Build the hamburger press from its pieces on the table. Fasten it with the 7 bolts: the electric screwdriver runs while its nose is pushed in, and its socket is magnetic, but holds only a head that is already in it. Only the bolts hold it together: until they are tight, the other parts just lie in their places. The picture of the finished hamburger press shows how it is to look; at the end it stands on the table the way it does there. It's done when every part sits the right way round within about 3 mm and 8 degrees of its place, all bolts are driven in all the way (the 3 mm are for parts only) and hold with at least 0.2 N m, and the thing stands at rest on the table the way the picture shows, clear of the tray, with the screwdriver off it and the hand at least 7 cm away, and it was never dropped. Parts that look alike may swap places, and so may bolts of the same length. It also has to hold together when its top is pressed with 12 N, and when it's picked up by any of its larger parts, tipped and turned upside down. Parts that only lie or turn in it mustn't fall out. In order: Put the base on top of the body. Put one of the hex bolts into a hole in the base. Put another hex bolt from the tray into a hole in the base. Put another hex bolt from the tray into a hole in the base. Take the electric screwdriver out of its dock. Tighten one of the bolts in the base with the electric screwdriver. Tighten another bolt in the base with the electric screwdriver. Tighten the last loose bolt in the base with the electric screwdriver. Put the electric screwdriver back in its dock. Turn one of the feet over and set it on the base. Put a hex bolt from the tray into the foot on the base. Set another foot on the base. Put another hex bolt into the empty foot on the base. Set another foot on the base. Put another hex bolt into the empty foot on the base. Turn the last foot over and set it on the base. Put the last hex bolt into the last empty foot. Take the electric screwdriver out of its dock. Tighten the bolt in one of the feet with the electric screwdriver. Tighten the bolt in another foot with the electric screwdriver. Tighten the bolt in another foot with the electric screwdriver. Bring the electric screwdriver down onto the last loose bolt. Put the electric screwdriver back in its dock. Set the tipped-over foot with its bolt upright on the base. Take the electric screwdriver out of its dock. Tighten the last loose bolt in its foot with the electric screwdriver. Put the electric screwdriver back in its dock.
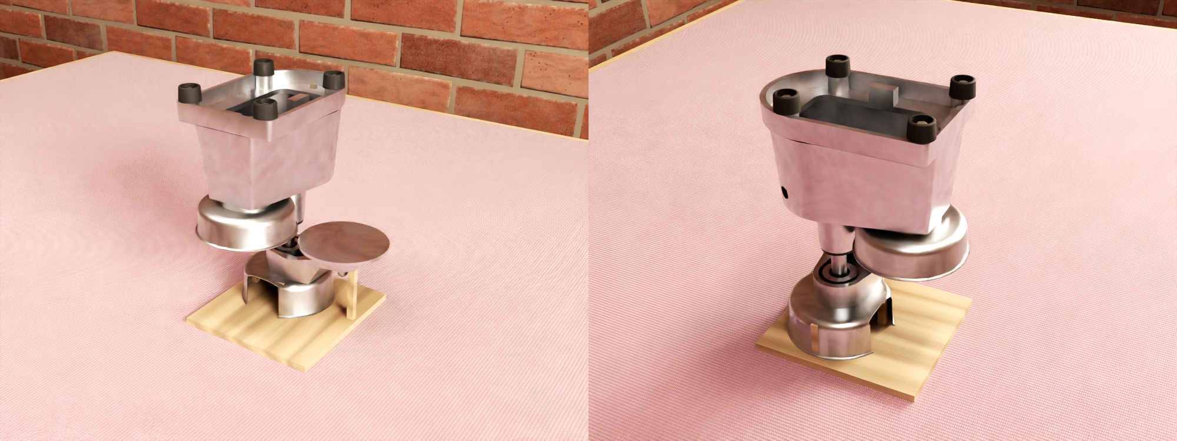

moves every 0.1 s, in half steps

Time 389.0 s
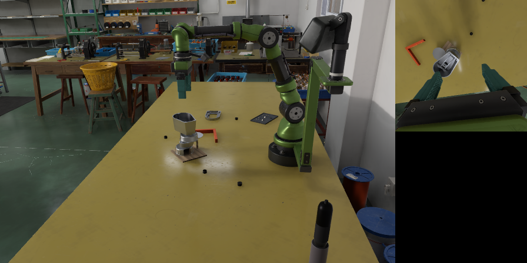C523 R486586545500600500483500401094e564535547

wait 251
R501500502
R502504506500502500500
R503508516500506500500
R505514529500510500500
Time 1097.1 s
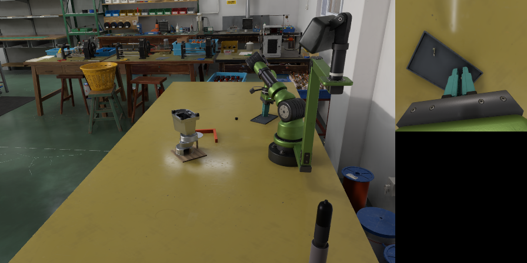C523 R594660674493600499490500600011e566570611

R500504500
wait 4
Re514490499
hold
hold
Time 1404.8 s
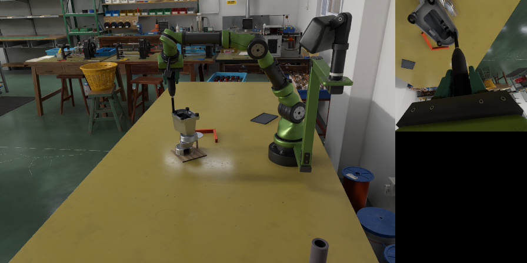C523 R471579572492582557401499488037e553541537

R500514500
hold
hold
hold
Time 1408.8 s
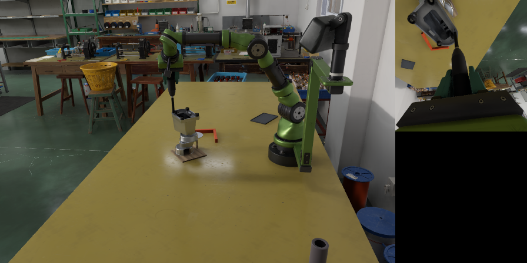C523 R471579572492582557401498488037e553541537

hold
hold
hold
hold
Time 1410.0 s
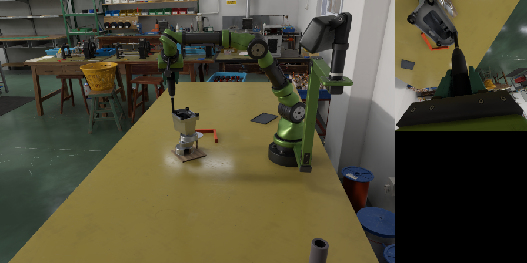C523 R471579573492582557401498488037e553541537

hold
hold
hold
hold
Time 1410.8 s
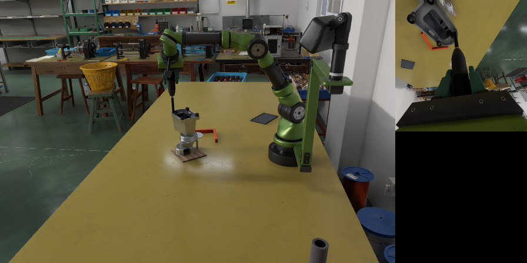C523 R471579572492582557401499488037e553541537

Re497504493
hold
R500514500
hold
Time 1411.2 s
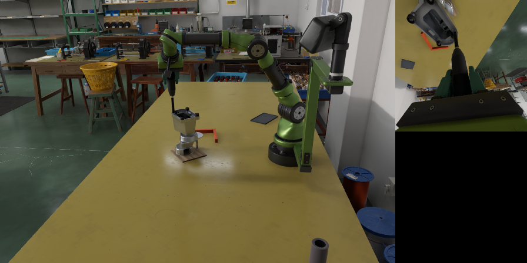C523 R471579572492582557401499488037e553542536

hold
hold
R499512498499500498500
R500508497499496498500
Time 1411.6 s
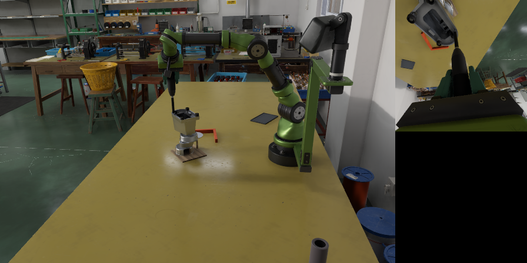C523 R471579572492582557401499488037e553542536

R500506500499494498500
R500502497499494498500
R499498498499494498500
R500498500
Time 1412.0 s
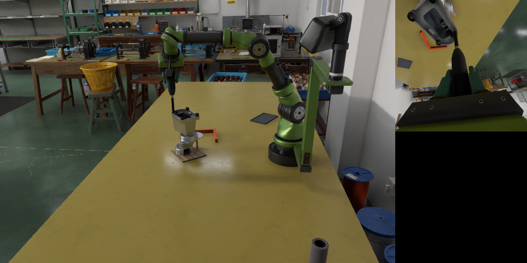C523 R471578572490582556401499484037e554541536

R500494500
R500488500
R501482502
R500480500
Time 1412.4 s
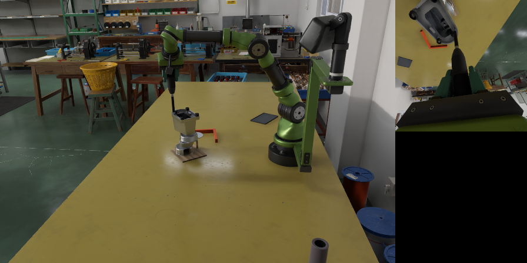C523 R471577572490582556401499483037e554541536

R500476500
R500474500
R500472500
R500474500
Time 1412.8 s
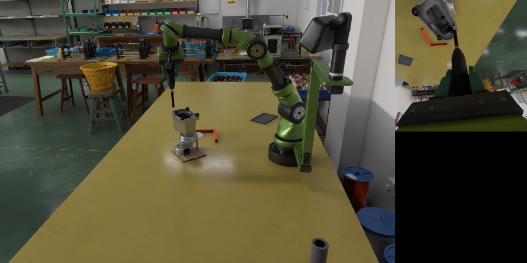C523 R471572572490582556401499483037e552542536

R500478500
R500482500
R500488500
R500494500
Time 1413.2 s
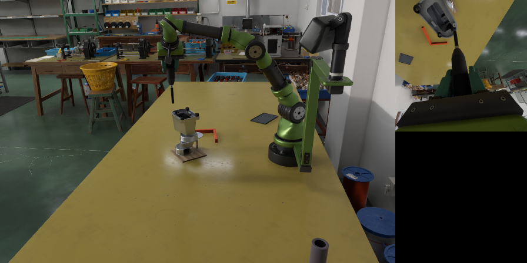C523 R471567572490582556401499483037e551543537

hold
hold
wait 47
R499500498502500499500
R496502495505500496500
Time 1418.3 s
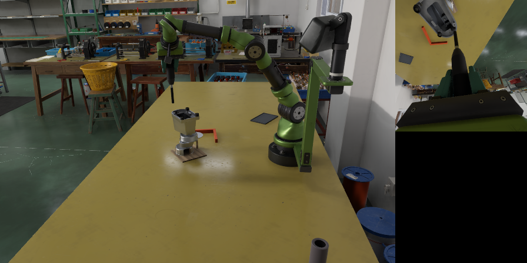C523 R471567572490582556401500483037e551543536

R494504492506500495500
R491506489508500494500
R489508486511500491500
R487510484512502490500
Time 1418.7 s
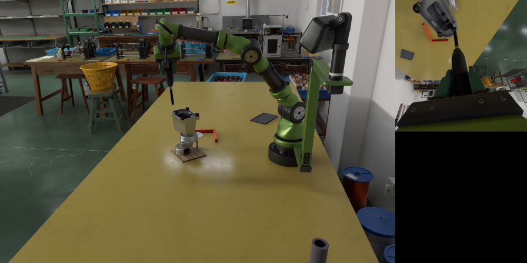C523 R469569570494579562402506483037e546546534

R489510486512502490500
R489510486512502490500
R486510486511502491500
R486510486511502491500
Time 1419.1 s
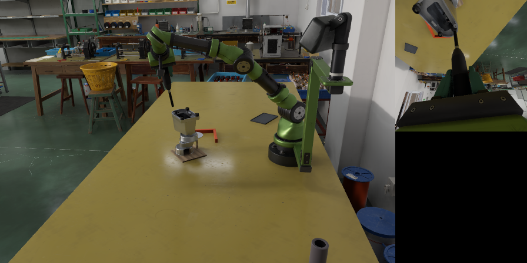C523 R466571567501573569402515486037e539554531

R489510486512502490500
R489510486512500490500
R487508487512500490500
R488506489512502490500
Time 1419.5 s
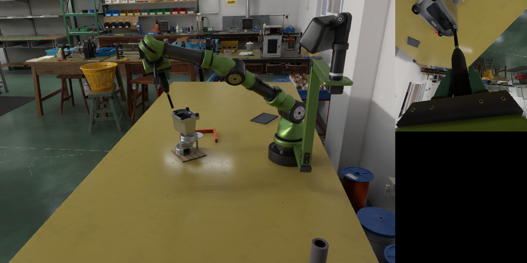C523 R463573564507566575403523488037e531564529

R491508489509502492500
R495506494
hold
hold
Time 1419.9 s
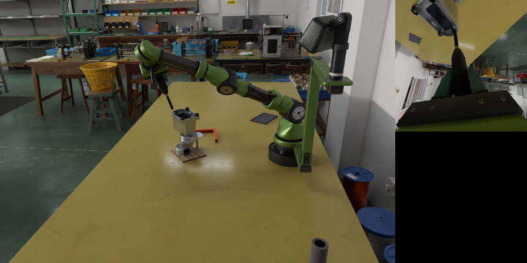C523 R462575562509562578404527490037e526572532

hold
hold
Re490512510
hold
R500500500
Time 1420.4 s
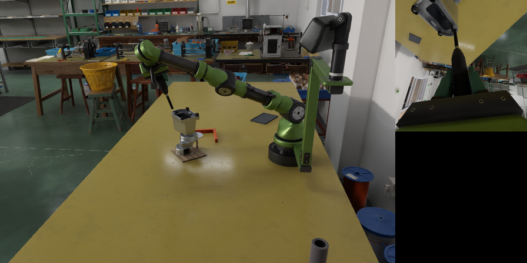C523 R462575562509562578404527490037e525573533

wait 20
R500500500
hold
R500502497
R496504495
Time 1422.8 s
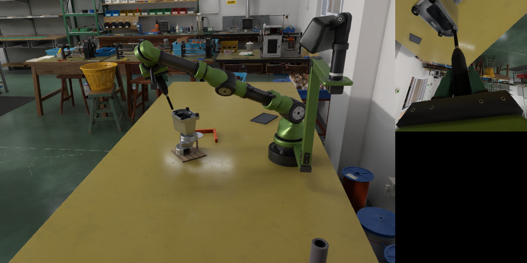C523 R462575562509562578404527490037e525573533

R496504495500498500500
hold
hold
hold
Re495506507
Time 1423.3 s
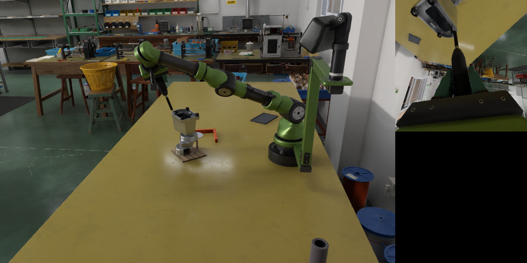C523 R461576561509562578404527489037e524574533

hold
hold
hold
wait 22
R501500502502502499500
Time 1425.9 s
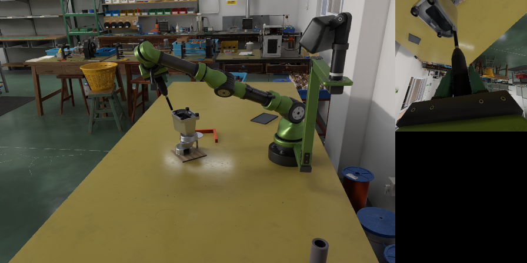C523 R461576561509562578404527489037e524575534

R500502500
R502502499
R502504499
R501506502
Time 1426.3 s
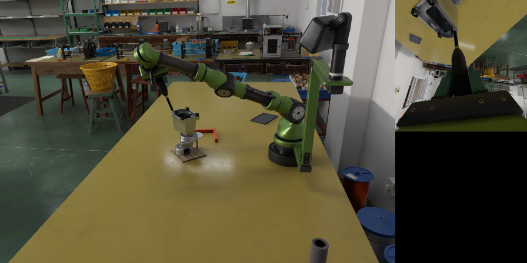C523 R461576562510562578404528490037e524575533

R503508503
hold
R504504502
hold
hold
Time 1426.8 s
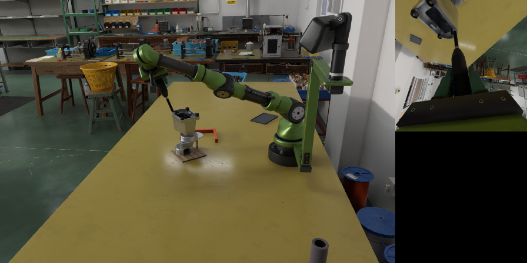C523 R461578562511562578404528491037e523576534

R503500500
R503498500
R504496502498498504500
R507496505497498505500
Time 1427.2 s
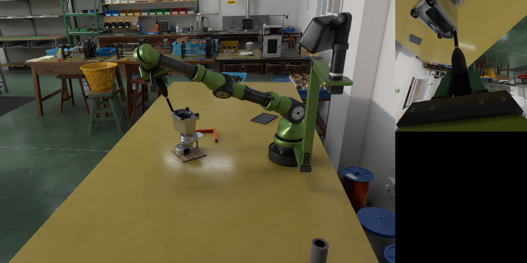C523 R461577562510563577404527491037e523576536

R509498508495498507500
R512500508495498507500
R515500509495498509500
R516500510493498511500
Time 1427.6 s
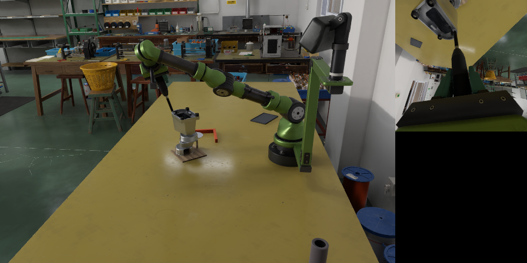C523 R462577563510566575404525491037e523574537

R517500512496496511500
R517502512494494512500
R520502512496492514500
R522504511494492515500
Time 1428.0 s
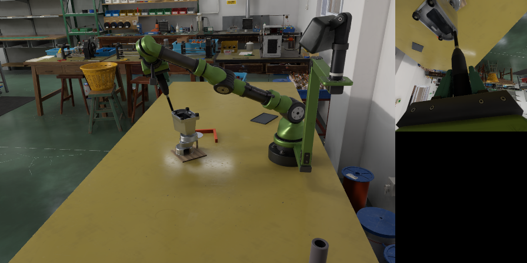C523 R463576565511570571403522493037e524572538

R523504512495490517500
R524506511497490518500
R527506511498490520500
R527508511498490520500
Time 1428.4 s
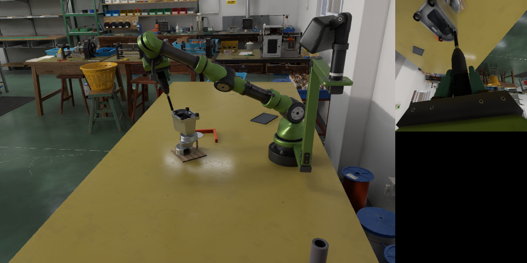C523 R464575567510574567402520493037e525571540

R531506516495490522500
R534506516495488525500
R535508518493488526500
R535510515499486527500
